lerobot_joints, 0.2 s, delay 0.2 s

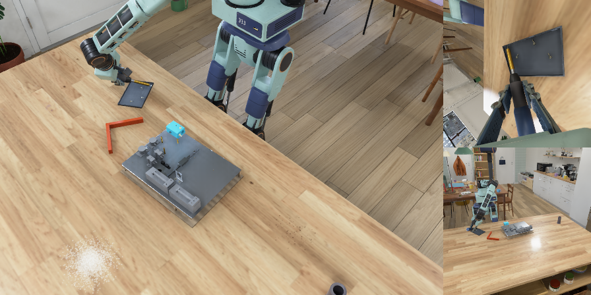R joints -15 76 -42 76 16 61 34, 486 -206 823, -42 -39 -82, 66 49 -57, 29. Torso joints 425. Base. Camera 1016 913 1765, -45 -48 -75, -72 69 0
{"j1.pos": -15.4, "j2.pos": 75.6, "j3.pos": -41.8, "j4.pos": 76.4, "j5.pos": 16.2, "j6.pos": 60.6, "j7.pos": 34.3, "grip.pos": 21, "t1.pos": 424.7, "forward.pos": 0.0, "left.pos": 0.0, "turn_left.pos": 0.0}

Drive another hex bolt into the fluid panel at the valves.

{"j1.pos": -21.7, "j2.pos": 73.1, "j3.pos": -40.8, "j4.pos": 83.0, "j5.pos": 12.3, "j6.pos": 52.3, "j7.pos": 28.8, "grip.pos": 0, "t1.pos": 424.6, "forward.pos": 0.0, "left.pos": 0.2, "turn_left.pos": 0.0}
